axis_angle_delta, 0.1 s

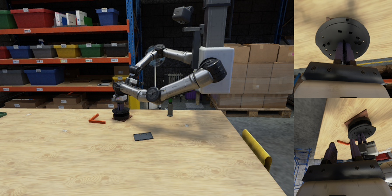R 599 -172 181, 33 27 -91, -64 77 0, 38. L 636 -32 83, -1 0 -100, 91 -43 -1, 7. Base. Camera 324 1267 583, 8 -95 -31, -100 -8 -3

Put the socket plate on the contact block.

right position: 0.0 0.0 0.0
left position: -0.1 -0.2 -1.2; rotation: -0.75 -0.63 0.20 0.1; gripper: 0.0
base: 0.0 0.0 0.0
